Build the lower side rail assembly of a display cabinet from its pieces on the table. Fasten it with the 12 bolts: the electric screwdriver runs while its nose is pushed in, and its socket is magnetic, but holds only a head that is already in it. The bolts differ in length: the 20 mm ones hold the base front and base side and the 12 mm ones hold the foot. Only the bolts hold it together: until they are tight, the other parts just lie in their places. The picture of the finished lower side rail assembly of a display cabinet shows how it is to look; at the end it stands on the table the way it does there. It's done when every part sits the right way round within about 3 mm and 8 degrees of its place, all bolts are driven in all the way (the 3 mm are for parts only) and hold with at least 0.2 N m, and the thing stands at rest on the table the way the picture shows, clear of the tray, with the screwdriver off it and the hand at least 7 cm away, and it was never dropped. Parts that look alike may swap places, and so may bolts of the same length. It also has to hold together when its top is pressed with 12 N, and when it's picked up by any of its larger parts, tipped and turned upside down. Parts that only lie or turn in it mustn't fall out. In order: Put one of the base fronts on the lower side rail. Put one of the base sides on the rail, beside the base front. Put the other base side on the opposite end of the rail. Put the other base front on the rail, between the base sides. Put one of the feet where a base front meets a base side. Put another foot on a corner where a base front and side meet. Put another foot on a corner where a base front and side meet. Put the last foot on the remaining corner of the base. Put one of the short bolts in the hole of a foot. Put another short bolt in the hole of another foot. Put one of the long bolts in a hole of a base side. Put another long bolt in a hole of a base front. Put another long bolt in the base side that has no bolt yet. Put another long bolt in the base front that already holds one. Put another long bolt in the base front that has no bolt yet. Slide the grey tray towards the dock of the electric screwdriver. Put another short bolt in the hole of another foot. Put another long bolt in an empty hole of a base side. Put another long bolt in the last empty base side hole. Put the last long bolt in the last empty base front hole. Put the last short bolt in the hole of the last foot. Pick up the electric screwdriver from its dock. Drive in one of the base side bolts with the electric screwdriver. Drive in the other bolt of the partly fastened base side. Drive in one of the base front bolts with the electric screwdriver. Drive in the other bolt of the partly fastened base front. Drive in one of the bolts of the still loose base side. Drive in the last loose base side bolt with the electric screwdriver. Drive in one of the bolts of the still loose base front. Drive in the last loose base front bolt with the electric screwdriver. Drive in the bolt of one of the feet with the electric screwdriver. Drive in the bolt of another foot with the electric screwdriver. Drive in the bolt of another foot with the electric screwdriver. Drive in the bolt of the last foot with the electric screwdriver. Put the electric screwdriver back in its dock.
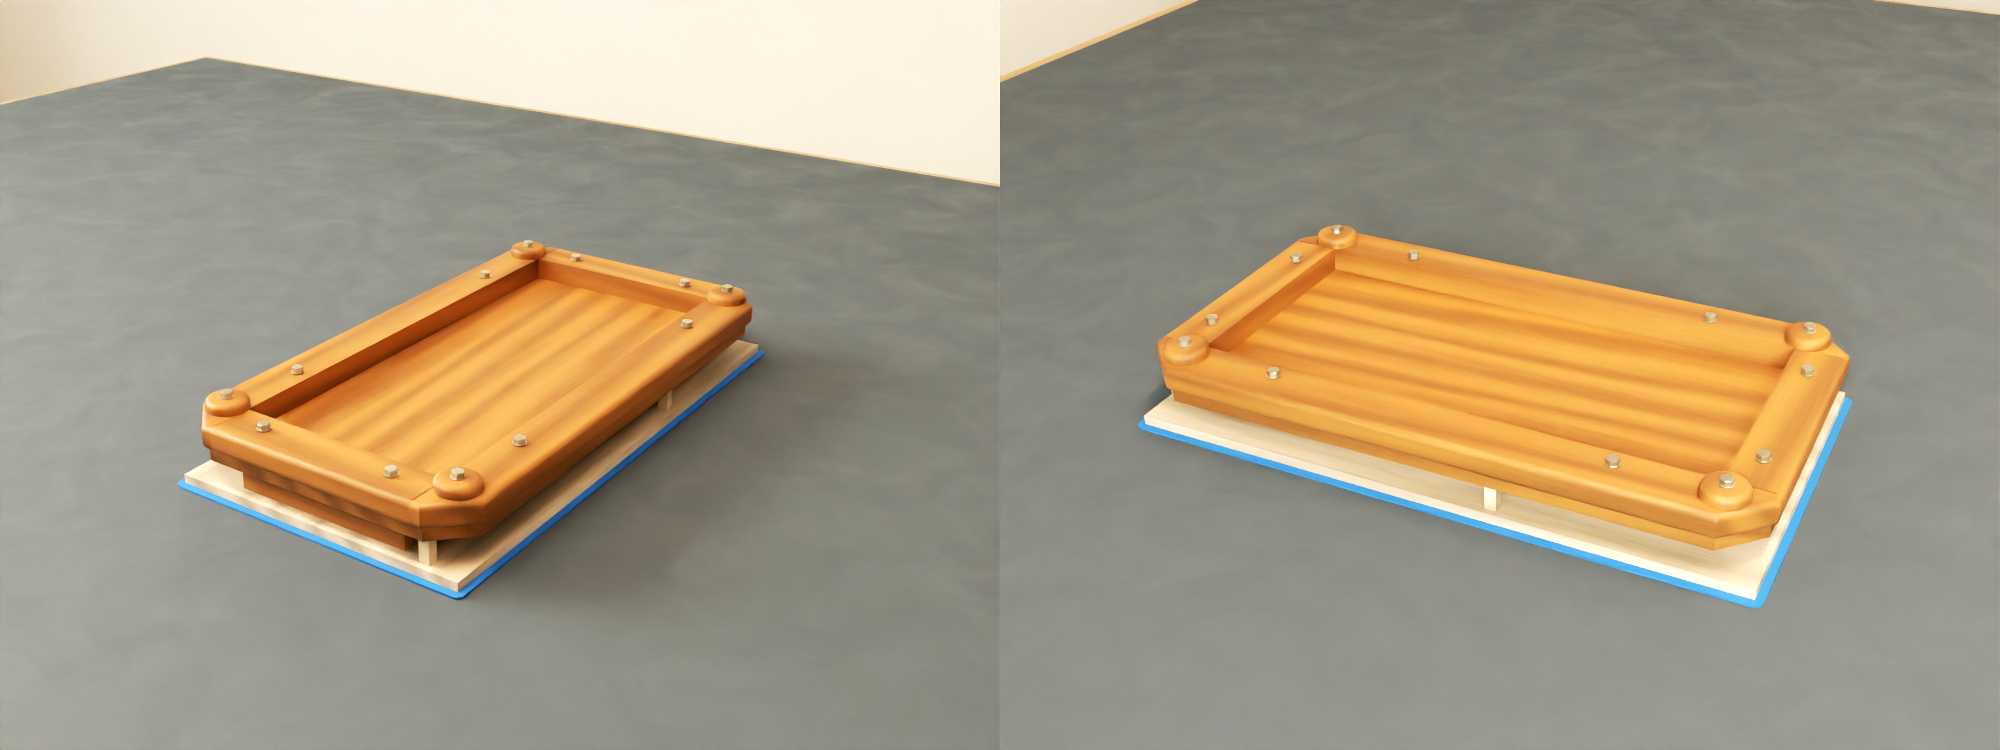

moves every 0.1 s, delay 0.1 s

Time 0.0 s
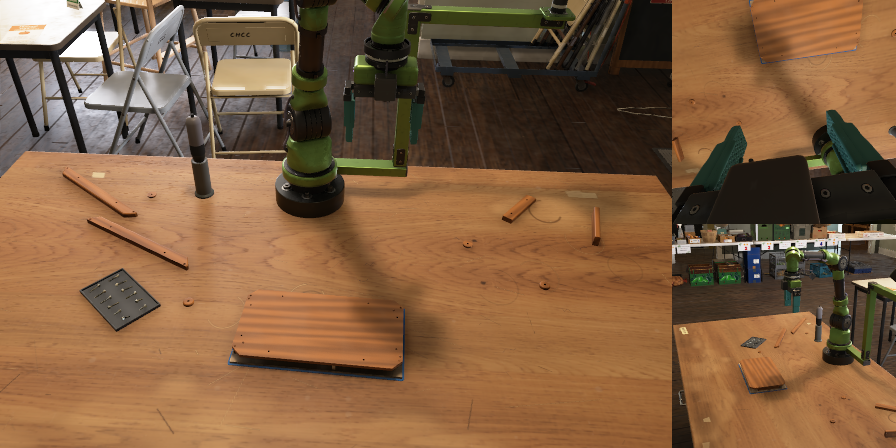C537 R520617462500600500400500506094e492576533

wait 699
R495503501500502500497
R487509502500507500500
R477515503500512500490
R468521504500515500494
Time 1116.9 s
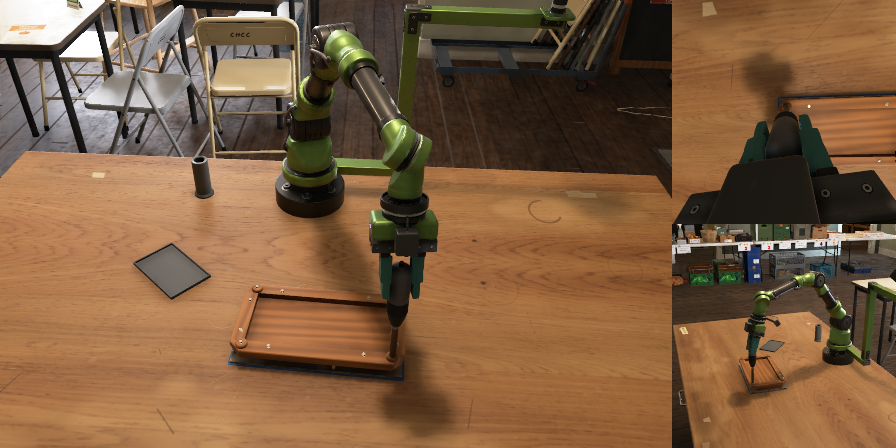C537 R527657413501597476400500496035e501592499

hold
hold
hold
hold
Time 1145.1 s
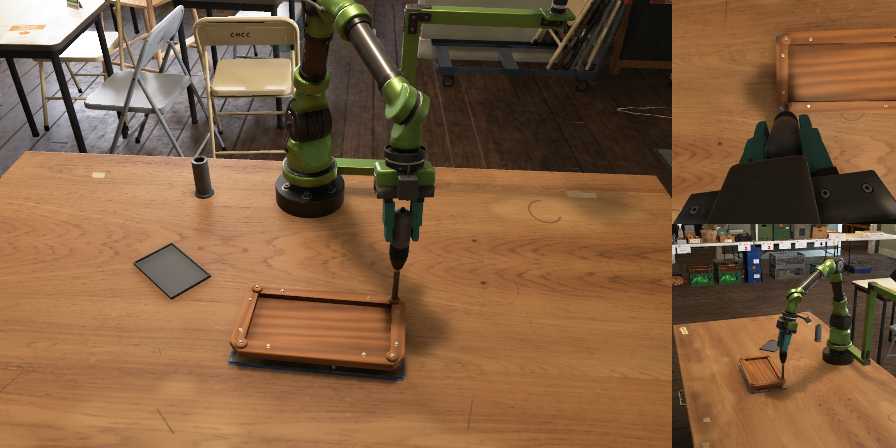C537 R531657447501597477400500494035e496577526

hold
hold
hold
hold
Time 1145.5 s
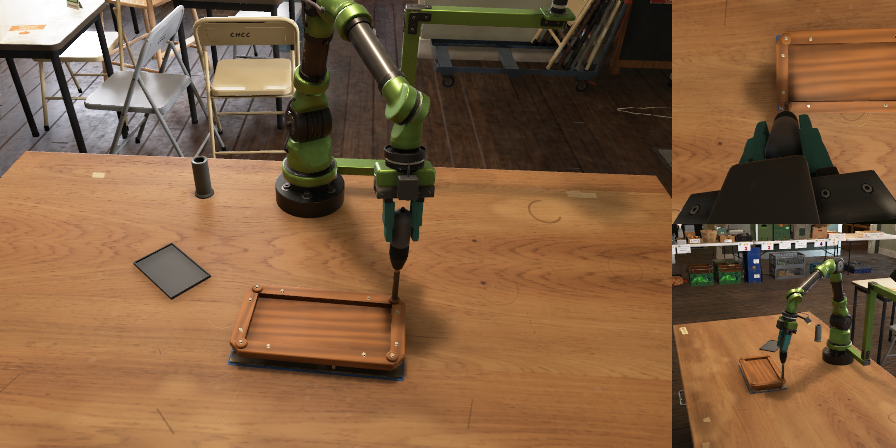C537 R531657447501597477400500494035e496577526

hold
hold
hold
hold
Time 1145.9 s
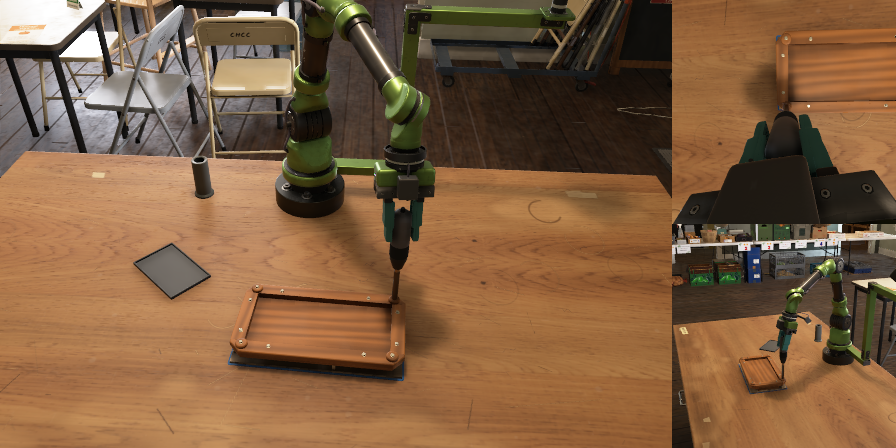C537 R531657447501597477400500494035e496577526

hold
hold
hold
hold
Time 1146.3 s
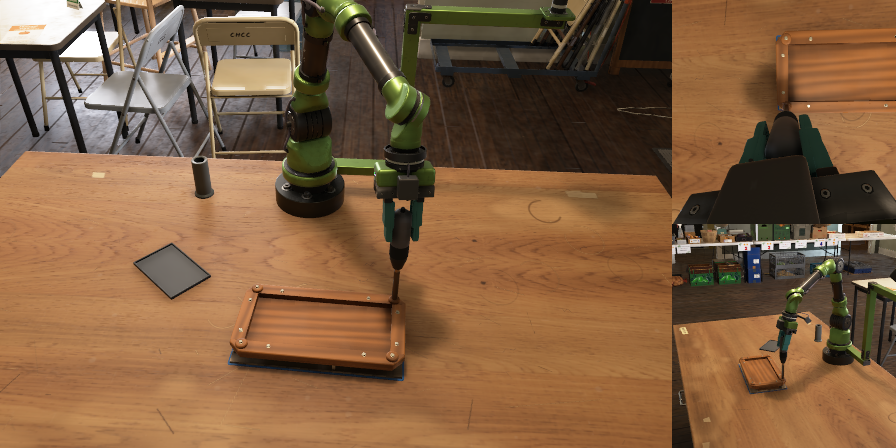C537 R531657447501597477400500494035e496577526

hold
hold
hold
hold
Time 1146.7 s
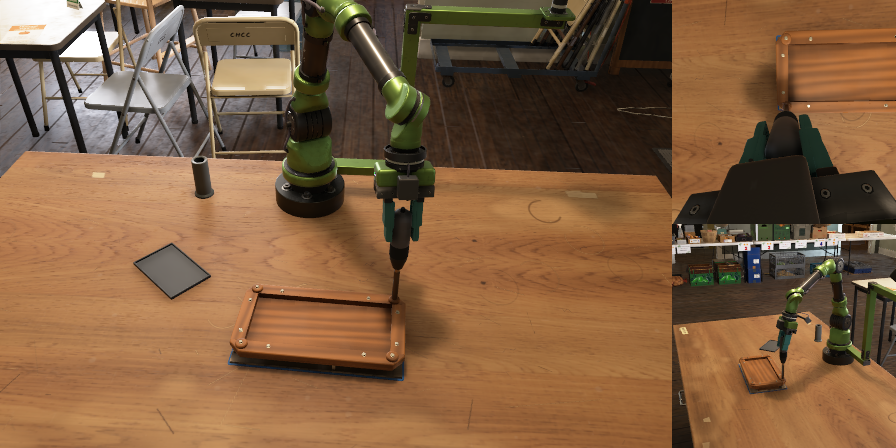C537 R531657447501597477400500494035e496577526

hold
hold
hold
hold
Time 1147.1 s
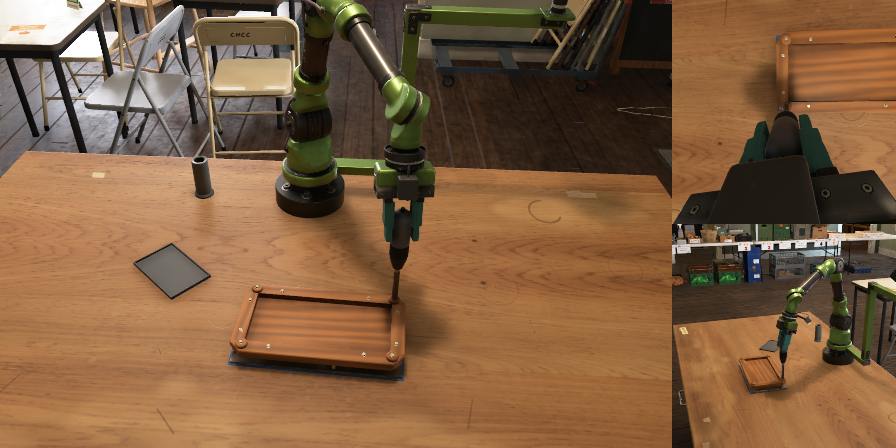C537 R531657447501597477400500494035e496577526

hold
hold
hold
hold
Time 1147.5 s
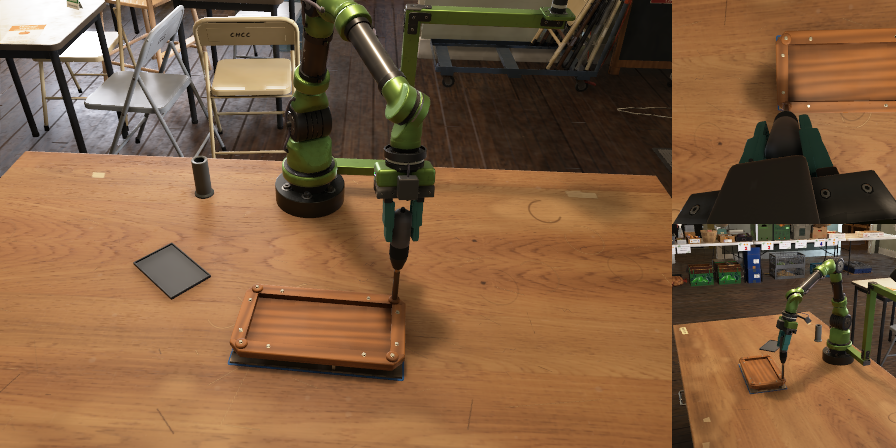C537 R531657447501597477400500494035e496577526

hold
hold
hold
hold
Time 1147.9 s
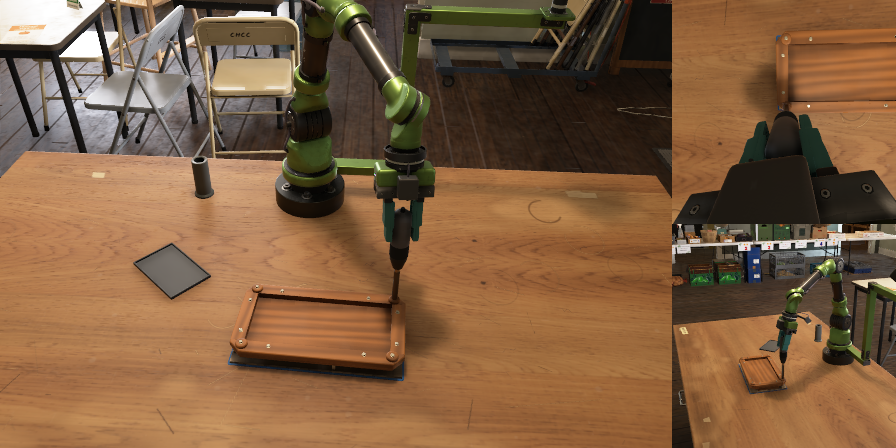C537 R531657447501597477400500494035e496577526

hold
hold
hold
hold
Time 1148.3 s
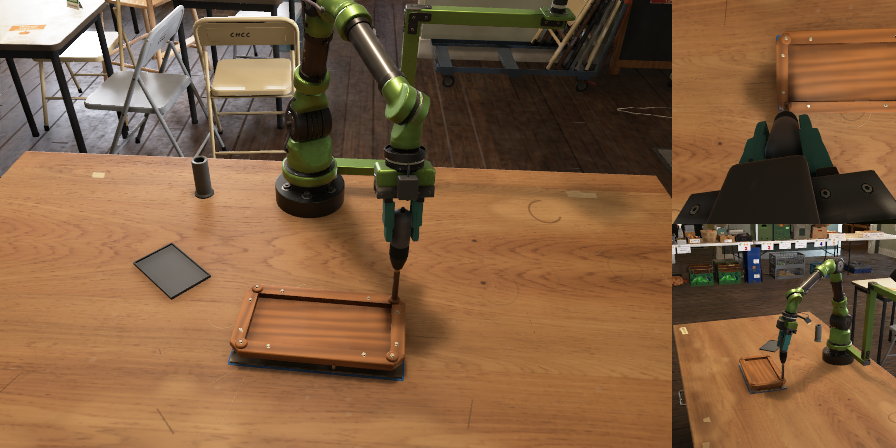C537 R531657447501597477400500494035e496577526

hold
hold
hold
hold
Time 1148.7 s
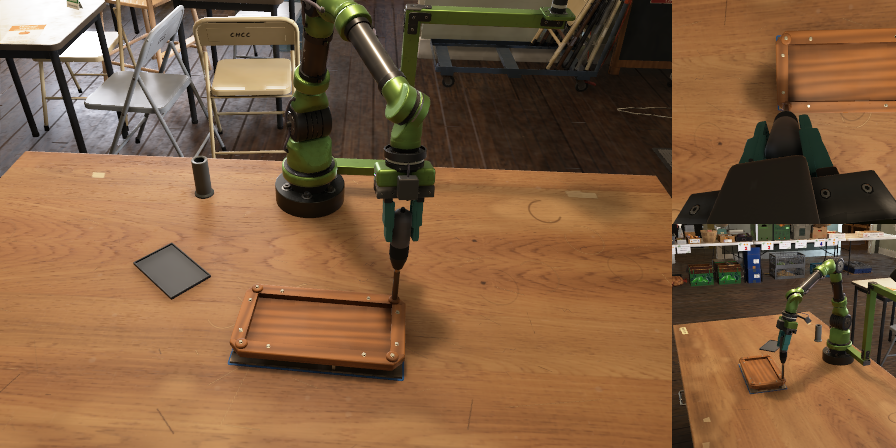C537 R531657447501597477400500494035e496577526

hold
hold
hold
hold
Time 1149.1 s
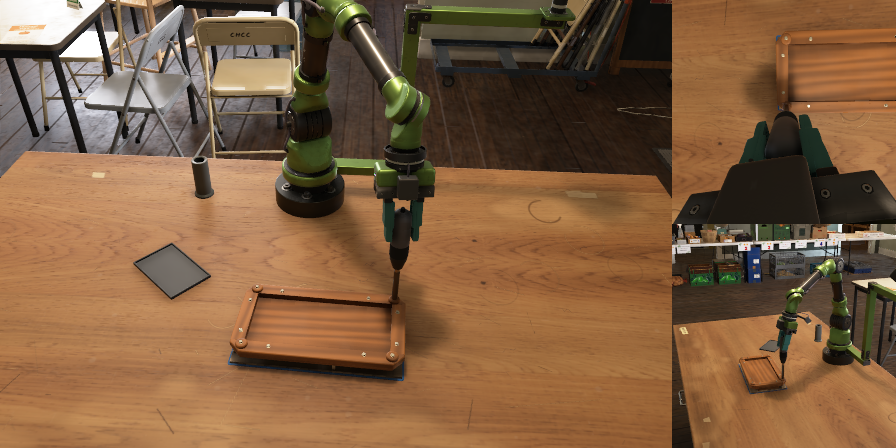C537 R531657447501597477400500494035e496577526

hold
hold
hold
hold
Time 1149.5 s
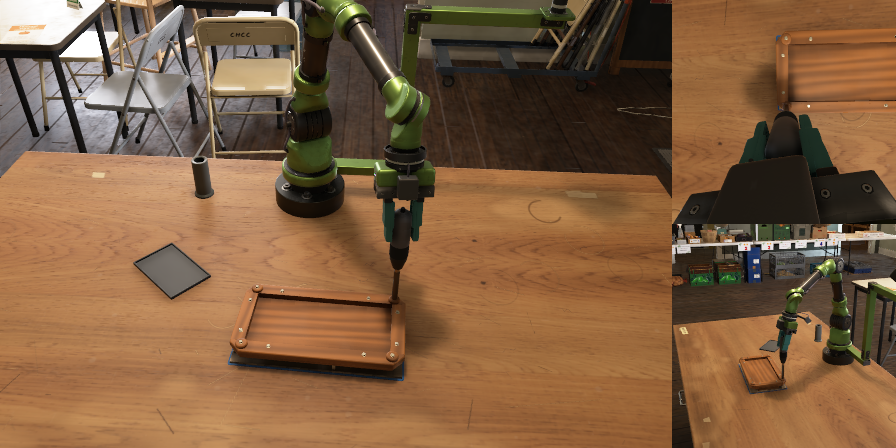C537 R531657447501597477400500494035e496577526

hold
hold
hold
hold
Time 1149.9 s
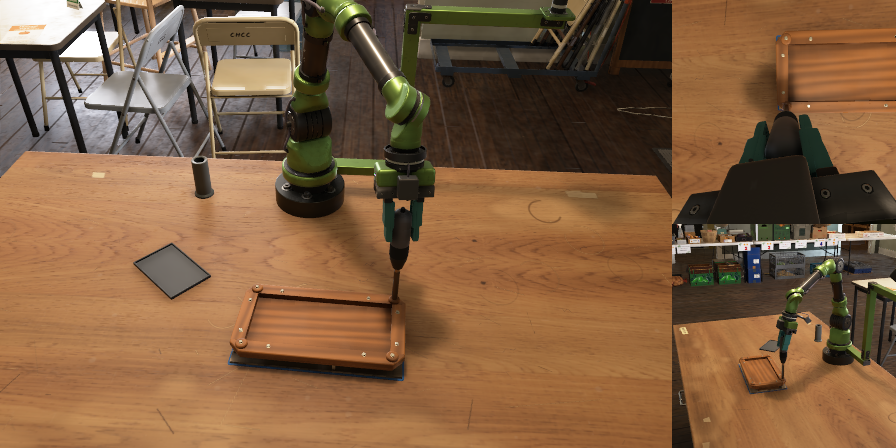C537 R531657447501597477400500494035e496577526

hold
hold
hold
hold
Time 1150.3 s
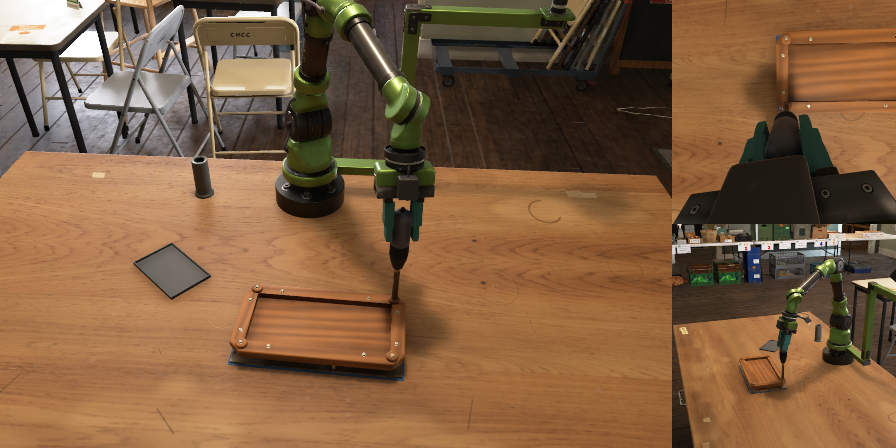C537 R531657447501597477400500494035e496577526

hold
hold
hold
hold
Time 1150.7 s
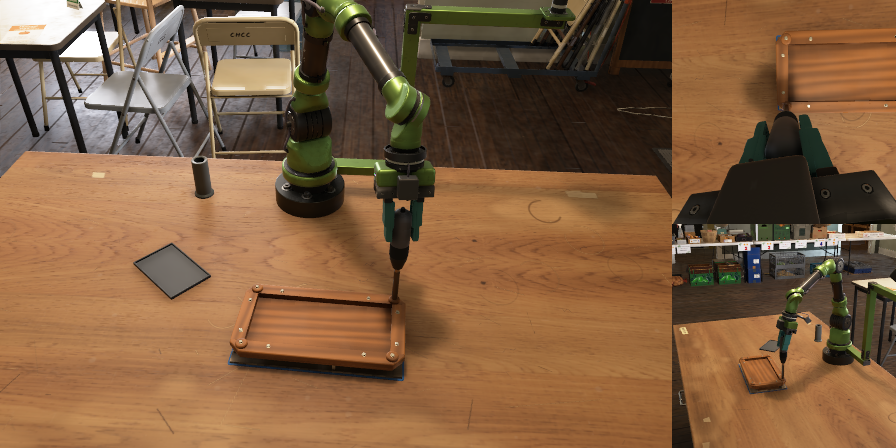C537 R531657447501597477400500494035e496577526

hold
hold
hold
hold
